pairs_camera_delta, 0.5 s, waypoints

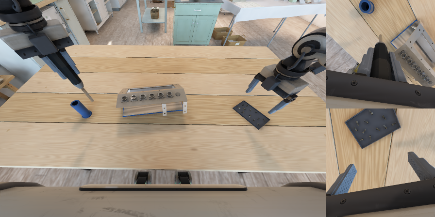R 385 -35 438, 7 58 81, 30 76 -58, 104. L -294 -114 345, 0 57 82, 77 -52 37, 28. Base. Head 0 55. Camera 488, 0 -57 -82

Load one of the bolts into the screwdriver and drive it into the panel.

R: position x=+67 y=+27 z=+81 rotation rx=-2.9 ry=-17.1 rz=-5.0 | L: position x=+161 y=+13 z=-19 rotation rx=-0.1 ry=+0.8 rz=+0.7 grip=-28 | base forward=+0 left=+0 turn_left=+0.0
